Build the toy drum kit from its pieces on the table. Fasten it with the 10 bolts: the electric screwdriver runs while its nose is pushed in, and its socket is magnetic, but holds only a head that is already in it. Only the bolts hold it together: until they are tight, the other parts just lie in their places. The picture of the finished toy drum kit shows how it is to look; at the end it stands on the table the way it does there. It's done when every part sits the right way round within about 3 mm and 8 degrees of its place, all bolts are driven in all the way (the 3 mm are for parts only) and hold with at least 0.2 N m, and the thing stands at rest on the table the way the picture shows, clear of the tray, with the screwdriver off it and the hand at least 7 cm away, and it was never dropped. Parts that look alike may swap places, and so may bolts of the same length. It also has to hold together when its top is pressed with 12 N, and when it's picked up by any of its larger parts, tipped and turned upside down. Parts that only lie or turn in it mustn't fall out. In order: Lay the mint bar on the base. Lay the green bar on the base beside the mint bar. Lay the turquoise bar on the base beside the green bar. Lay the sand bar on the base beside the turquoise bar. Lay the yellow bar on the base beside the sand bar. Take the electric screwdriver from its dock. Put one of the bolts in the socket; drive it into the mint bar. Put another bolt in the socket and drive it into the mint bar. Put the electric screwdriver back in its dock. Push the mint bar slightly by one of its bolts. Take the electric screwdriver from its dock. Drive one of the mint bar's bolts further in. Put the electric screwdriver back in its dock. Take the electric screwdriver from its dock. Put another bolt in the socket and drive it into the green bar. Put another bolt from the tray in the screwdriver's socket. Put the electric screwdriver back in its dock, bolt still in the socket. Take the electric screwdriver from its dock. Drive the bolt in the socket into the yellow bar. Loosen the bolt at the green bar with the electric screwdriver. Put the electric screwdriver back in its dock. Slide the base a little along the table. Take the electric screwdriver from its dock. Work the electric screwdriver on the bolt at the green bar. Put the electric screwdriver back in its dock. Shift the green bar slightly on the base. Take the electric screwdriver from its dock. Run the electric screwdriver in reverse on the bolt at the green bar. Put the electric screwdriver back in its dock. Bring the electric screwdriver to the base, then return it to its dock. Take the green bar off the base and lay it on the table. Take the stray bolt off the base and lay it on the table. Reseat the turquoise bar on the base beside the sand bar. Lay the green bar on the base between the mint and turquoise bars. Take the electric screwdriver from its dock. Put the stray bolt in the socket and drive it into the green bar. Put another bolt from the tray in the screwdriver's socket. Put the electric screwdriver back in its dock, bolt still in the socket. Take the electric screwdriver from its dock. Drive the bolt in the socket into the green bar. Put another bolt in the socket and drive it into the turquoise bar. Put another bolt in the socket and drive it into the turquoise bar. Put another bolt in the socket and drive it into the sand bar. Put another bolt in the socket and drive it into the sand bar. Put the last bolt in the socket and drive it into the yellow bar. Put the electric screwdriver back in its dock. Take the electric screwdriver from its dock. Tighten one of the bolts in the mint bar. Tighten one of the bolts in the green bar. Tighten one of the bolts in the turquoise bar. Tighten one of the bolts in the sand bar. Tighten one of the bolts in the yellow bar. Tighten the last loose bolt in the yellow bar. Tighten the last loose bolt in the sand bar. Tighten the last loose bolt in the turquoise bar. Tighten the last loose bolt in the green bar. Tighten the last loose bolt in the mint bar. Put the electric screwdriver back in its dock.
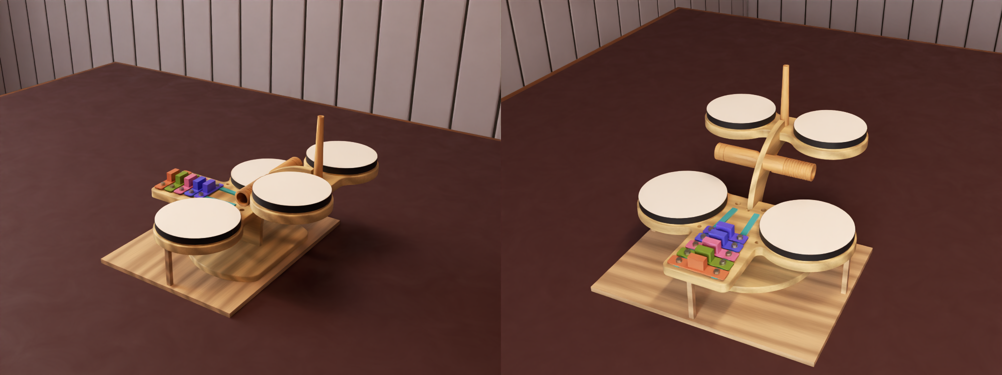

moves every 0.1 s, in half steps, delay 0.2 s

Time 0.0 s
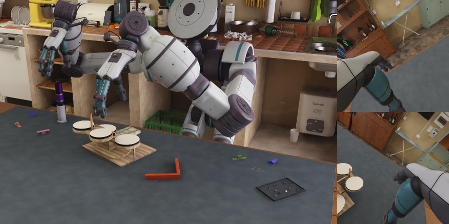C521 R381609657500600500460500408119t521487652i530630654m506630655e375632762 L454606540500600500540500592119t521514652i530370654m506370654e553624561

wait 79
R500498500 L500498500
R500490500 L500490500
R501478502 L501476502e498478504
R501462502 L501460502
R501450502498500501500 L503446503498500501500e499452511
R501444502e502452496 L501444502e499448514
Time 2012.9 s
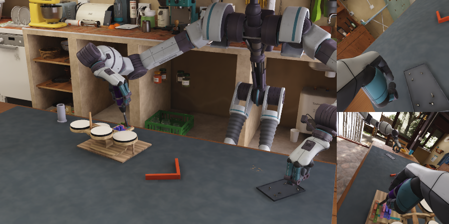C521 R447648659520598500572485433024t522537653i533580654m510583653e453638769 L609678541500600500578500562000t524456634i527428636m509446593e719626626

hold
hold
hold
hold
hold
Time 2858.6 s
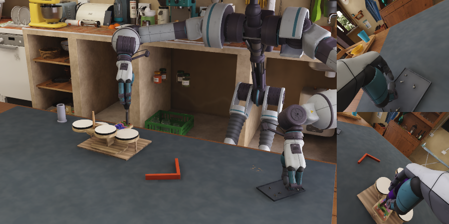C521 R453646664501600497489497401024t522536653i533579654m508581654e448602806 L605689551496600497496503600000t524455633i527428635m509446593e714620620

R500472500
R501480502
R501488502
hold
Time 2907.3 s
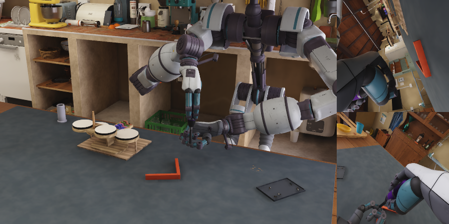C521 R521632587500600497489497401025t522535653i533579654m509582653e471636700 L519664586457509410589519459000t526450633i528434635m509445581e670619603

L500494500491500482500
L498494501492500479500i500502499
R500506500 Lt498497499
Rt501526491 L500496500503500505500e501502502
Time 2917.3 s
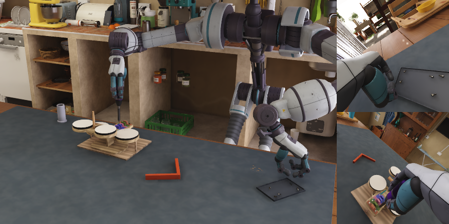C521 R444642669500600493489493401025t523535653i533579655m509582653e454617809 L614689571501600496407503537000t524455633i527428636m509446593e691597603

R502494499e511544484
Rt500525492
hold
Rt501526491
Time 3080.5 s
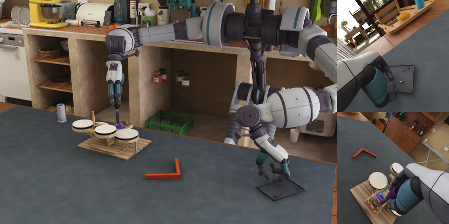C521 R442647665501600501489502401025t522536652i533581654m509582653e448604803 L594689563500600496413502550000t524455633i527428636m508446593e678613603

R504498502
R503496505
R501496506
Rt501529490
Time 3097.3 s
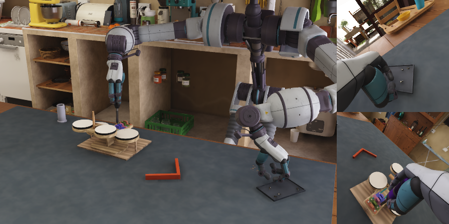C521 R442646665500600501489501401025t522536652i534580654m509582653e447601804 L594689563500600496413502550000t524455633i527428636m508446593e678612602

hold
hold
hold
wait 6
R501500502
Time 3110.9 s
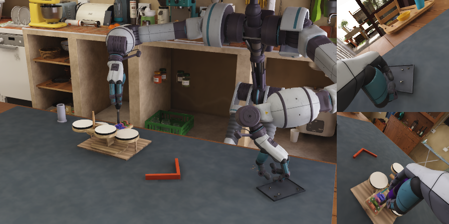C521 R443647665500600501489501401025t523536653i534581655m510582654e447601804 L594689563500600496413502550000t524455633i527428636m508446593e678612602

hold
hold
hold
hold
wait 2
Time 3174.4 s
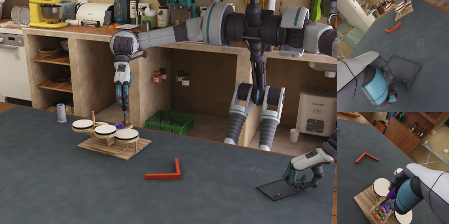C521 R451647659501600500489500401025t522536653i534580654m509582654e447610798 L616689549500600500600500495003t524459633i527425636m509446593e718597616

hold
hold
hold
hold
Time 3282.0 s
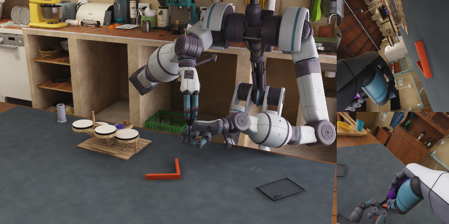C521 R520633588500600500489500401024t522536653i533580654m509582654e471635700 L518664587457513411589520460000t525450633i528435635m509445582e670686659

R500500500
R502504499 L501498502
R502508499
R502512499
R500512500t502528490 L501496502499500498500
R500512500i498490497m499483493 L501496502497500495500
L501494502494500490500
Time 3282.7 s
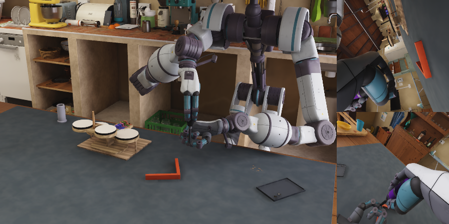C521 R520634587500600500489500401024t522536653i533580654m509582654e471636700 L519664587457513411589520460000t525450634i528435636m509445582e670686659

Rt502529490 L500494500492500484500t498496498
L500496500493500481500i501504497
L501496502492500479500m500499498
hold
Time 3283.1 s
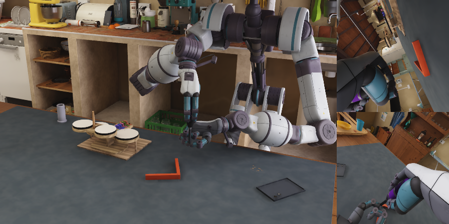C521 R520635587500600500489500401024t522537653i533580654m508582653e471636700 L519664587458513410591510459000t526450633i528434636m509445582e671682653

L500494500503500505500m500499497
L498496501511500521500
L498496501512500528500
L501498502512500528500
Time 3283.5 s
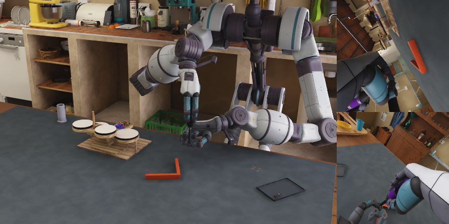C521 R520635587500600500489500401024t522537653i533580654m508582653e471636700 L519664587458513410591507459000t526450633i528434636m509444580e671683654

L501496502510500524500
R501504502m500483493 L501496502505500516500
R501500502t501529490 L498496501498500501500
R499496503 L498496501495500492500
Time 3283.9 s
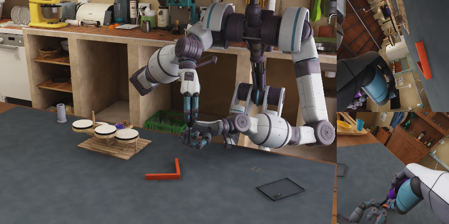C521 R520635587500600500489500401024t522537653i533580654m509582653e471636700 L518664587456513411588528460000t525450633i528434636m509444579e669688662

R498494501 L501496502495500489500
R499494503e494492501 L504496502496500490500
R499494503
R499492503
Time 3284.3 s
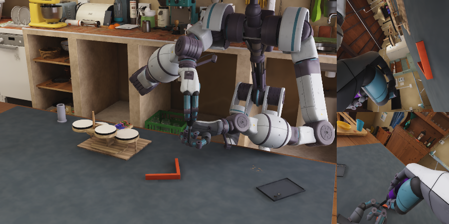C521 R520633588500600500489500401024t522537653i533580654m509582653e470635700 L518664587456513411589521460000t525450633i528434636m509444579e670686659

R498488501
R500478500t501528490 Lm500501501
R500470500 L500502500m500501502
R500466500 L500502500
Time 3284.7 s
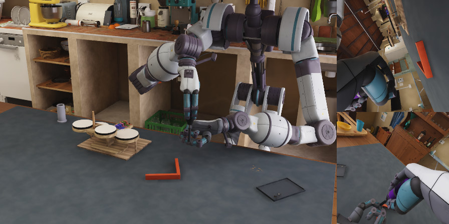C521 R519632588500600500489500401024t522536653i533580654m509582654e470633699 L519663587457513411589520459000t523450633i528435635m509444579e670685658

R499472498 L500502500m500500502
R499480498
hold
R500496500
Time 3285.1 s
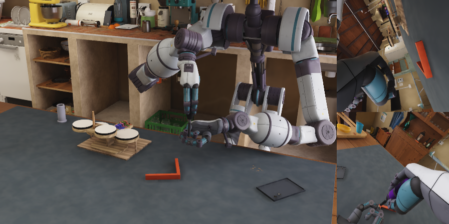C521 R519626588500600500489500401024t522536653i533580654m509582654e470631697 L518664587457513411589520459000t523450633i528435635m509445581e670685658

hold
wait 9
R501498502
R502504503
R502512503
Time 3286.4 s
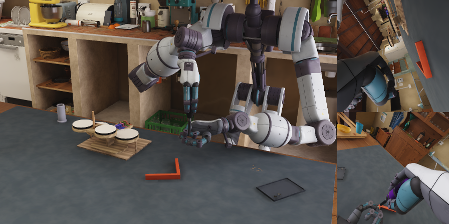C521 R519626588500600500489500401024t522536653i533580654m509582654e470631697 L518664587457513411589520459000t523450633i528435635m509445582e670685658

R503522505
R501526506
R502522503
R503514501
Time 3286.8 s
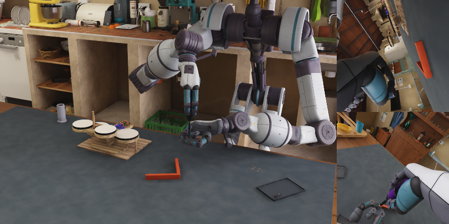C521 R520630589500600500489500401024t522536653i533580654m509582654e470633699 L518664587457513411589520459000t523450633i528435635m509445582e670685658

R502508499
R502506499
R500504500
R500504500
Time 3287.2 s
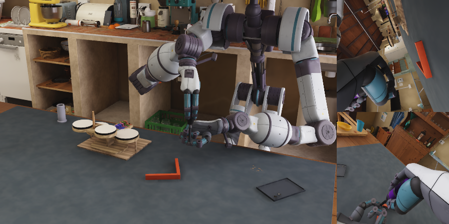C521 R520633589500600500489500401024t522536653i533580654m509582654e470635700 L519664587457513411589520460000t523450633i528435635m509445582e670685658

hold
Li500503498
hold
hold
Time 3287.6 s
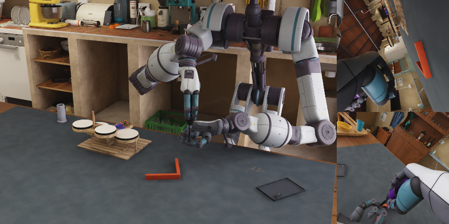C521 R520633588500600500489500401024t522536653i533580654m509582654e470635700 L518664587457513411589520459000t524450633i528435635m509445582e670685658

hold
hold
hold
hold
R500496500
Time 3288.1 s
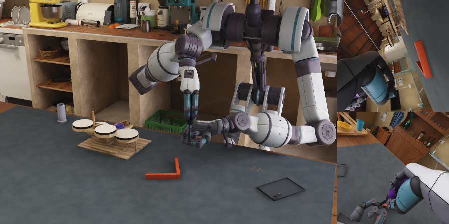C521 R520633588501600500489500401024t522536653i533580654m509582654e470635700 L518664587457513411589520459000t524450633i528435635m509445582e670686658

R499488503
R499488503
R501492502i499490498
hold
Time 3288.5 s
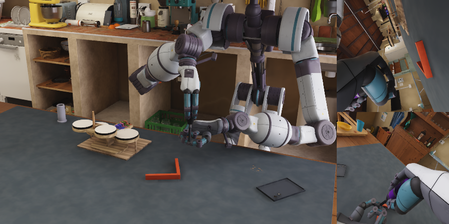C521 R520632589500600500489500401024t522536653i533580654m509582654e470634700 L518663587457513411589520459000t523450633i528434635m509445582e670685658

R502498499
R500500500t500527490i498491497m499484493
R500502500t500526491 Lt501497498
R500504500
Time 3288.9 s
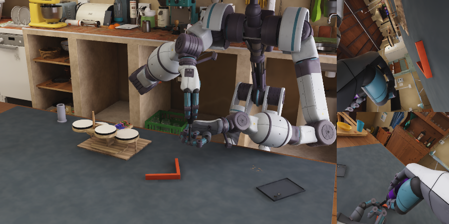C521 R520632589500600500489500401024t521536653i533580655m509582654e470634700 L518664587457513411589520459000t523450633i528434635m509445582e670685658

R499506498
R502508499 L500500500497500502500
R502510499t501527491 L500498500493500504500
R501510502 L500498500491500501500
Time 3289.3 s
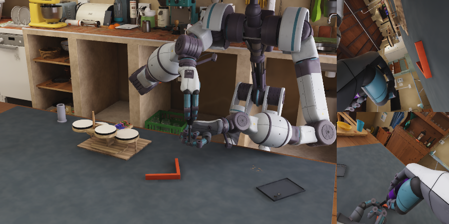C521 R520633588500600500489500401024t521536653i533580654m509582653e470635700 L518664587457511411589520459000t524450633i528435635m509445582e670686659

R499508503 L501496502488500496500
L501496502486500490500t499496498
R501506502 L500496500489500486500
Rt502528490 L502496499491498482500
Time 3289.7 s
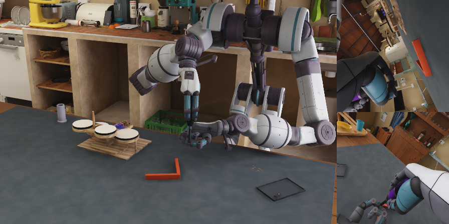C521 R520634589500600499489500401024t521536653i533580654m509582653e470636701 L519664587457506410590513458000t525450633i528434635m509445582e671686659

L500496500492498479500
L498496501499500494500t498496498
Rm500483493 L498496501507502512500
Ri498490497 L499498503512502523500
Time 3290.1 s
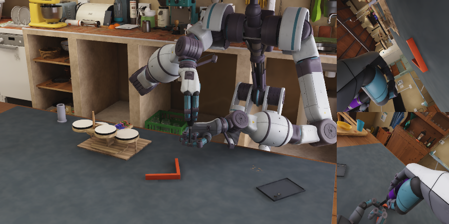C521 R520634588500600499489499401024t521537652i533580654m509582653e470636701 L518664586458506409591503458000t526450633i528434635m509445582e671682653

L501496502512500528500
R501504502 L501496502512500528500
L501496502509500522500
R501500502 L500496500505500508500
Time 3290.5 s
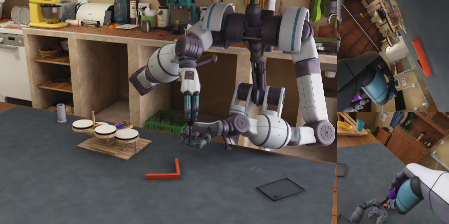C521 R520634588500600499489499401024t521536653i533580654m509582653e470636701 L518664587456506410588523459000t525450633i528434635m509445582e669688663

R500496500t502529490 L500498500503500493500
R500492500 L502494499503500486500t500496499
R500492500 L502496499504500483500
R500492500 L503498501504500488500
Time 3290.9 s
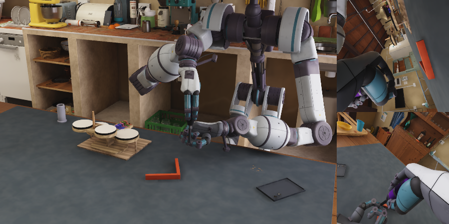C521 R520633588500600500489500401024t521536653i533580654m509582653e470635700 L518663587456509411588524459000t524450633i528435635m509445582e669688662

R500490500m499484494 L501500502
R499486503t502528490
R498480501
R498472501
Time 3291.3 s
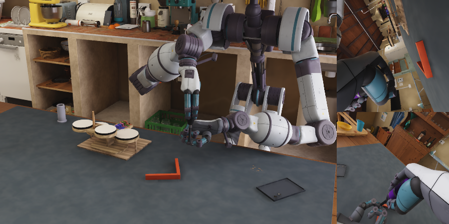C521 R520632589500600500489500401024t521536653i533580654m509582654e470635700 L519663587457513411589520460000t524449633i528435635m509445582e670685658

R500468500 Lt501497498
R503468501 Lm500500499
R501476502e496480490 L500500500m500500498
R501484502 Lm500499498
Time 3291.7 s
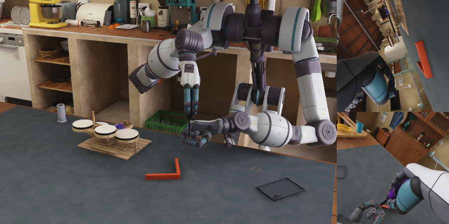C521 R520626589500600500489500401024t521536653i533580654m509582654e470632698 L519663587457513411589520460000t524449633i528435635m509445582e670685658

Lm500499498
hold
hold
hold
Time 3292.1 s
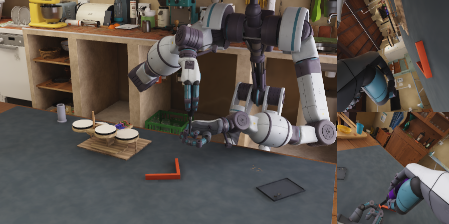C521 R520625589500600500489500401024t521536653i533580654m509582654e470630697 L519664587457513411589520460000t524449633i528435635m509444579e670685658

hold
hold
hold
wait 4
Rt503528490
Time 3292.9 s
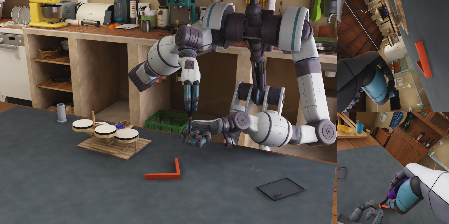C521 R520625589500600500489500401024t521536653i533580654m509582654e470630697 L519663587457513411589520460000t524449633i528435635m509444579e670685658

hold
hold
hold
R495490503
R489482509
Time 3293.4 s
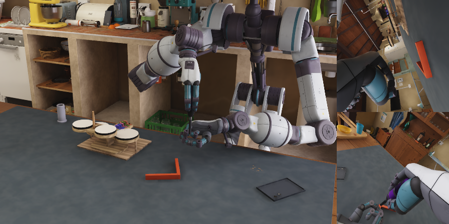C521 R520625589500600500489500401024t522536653i533580654m509582654e470630697 L519664587457513411589520460000t524449633i528435635m509444579e670685658

R478470521
R467464534
R451464549
R438472562
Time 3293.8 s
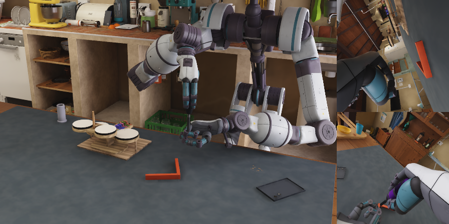C521 R516620593500600500489500401024t522536653i533581654m509582654e467628700 L519664587457513411589520460000t524449633i528435635m509444579e670685658

R433488567t501528490 L500500500t500498498i500501499m500501502
R432504566 L503500498502502499500t500502499i499497500m500502508
R433516563 L518498491508506495500t500506500i499494501m500501509
R432522561 L536496482516512488500i499494501m499500508
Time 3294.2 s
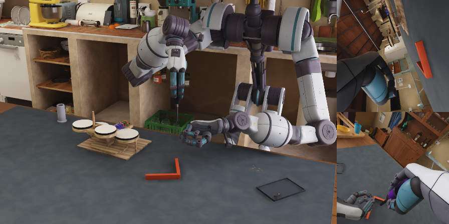C521 R504617604500600499489499401024t522536653i533581654m509582654e458628714 L519664587456513411589520459000t524449633i528435634m509445580e671684657

R440524556 L554496473523516484500m500500503e585396391
R448522549 L564496470527520479500m500500503e594372385
R453520546 L565496469528522478500i500499500m500500503e588356389
R456518544 L563498465528520478500t500501500e575358404
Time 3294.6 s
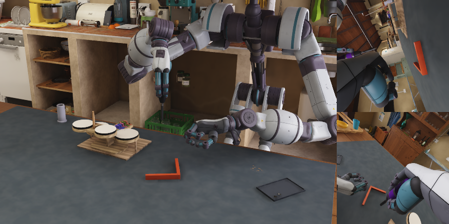C521 R490622618500600499489499401024t522536653i533581654m509582654e453630732 L528664583450531419587517453000t524455633i527429635m509446590e687666638

R463516542502500499500 L559498466527518479500m500500502e559370424
R466514540e486490561 L555498468527518479500e547374435
R463514539 L555500468526520477500e536380445
R462512540 L557502467525520475500e523414465
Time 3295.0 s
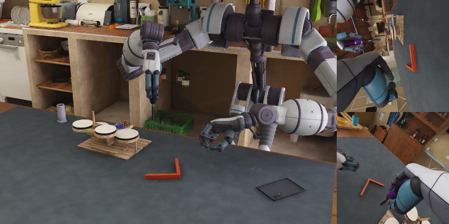C521 R481626626501600500489500401024t522536653i533581654m509582654e449629745 L540664577447552433582513445000t524455633i527428635m509446593e700640622

R462512540 L555504468525520475500e510456482
R456516546 L562508466527522471500
R444524554 L573514459530526465500
R435528559 L582518454533528458500
